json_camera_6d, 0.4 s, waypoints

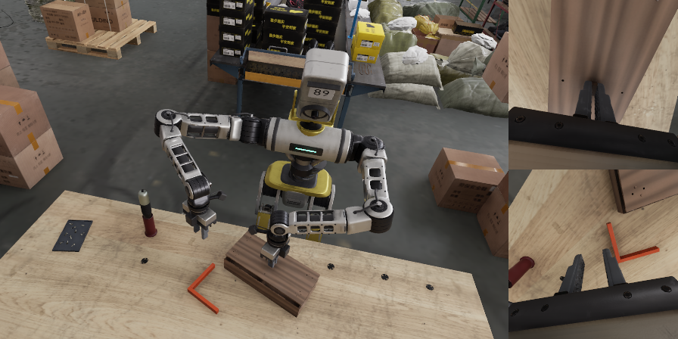R -183 213 1129, -6 76 65, 75 47 -48, 30. L 64 321 1149, -7 76 65, 57 -50 65, 7. Base. Camera 1077, 7 -76 -65
{"right": {"position": [-0.183, 0.213, 1.129], "rotation": [0.664, -0.453, 0.595, 0.745, 0.466, -0.477], "gripper": 0.030}, "left": {"position": [0.064, 0.321, 1.149], "rotation": [-0.816, -0.418, 0.399, 0.573, -0.500, 0.649], "gripper": 0.007}, "base": [0.000, 0.000, 0.000]}

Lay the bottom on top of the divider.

{"right": {"position": [-0.182, 0.213, 1.129], "rotation": [0.659, -0.452, 0.601, 0.749, 0.467, -0.470], "gripper": 0.030}, "left": {"position": [0.064, 0.322, 1.150], "rotation": [-0.820, -0.417, 0.392, 0.568, -0.507, 0.649], "gripper": 0.000}, "base": [0.000, 0.000, -0.001]}
